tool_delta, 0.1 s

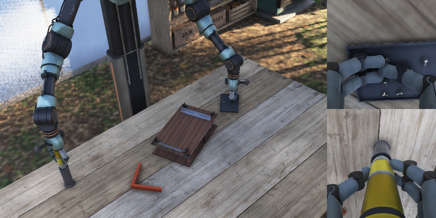R -511 1102 1071, 0 100 0, -73 0 68, 24, tips 0 -22 145, 12 19 146, -12 18 146. L 270 1251 1588, 1 100 0, -27 0 -96, 0, tips 0 5 128, 12 -4 129, -12 -4 129. Base. Camera 2012, -5 63 78, 100 8 0

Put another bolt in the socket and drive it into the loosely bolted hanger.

R500500501500500500485t500527487i500479492m500480492 L499500501500500500500t500499500i500501500m500500500 B500500500
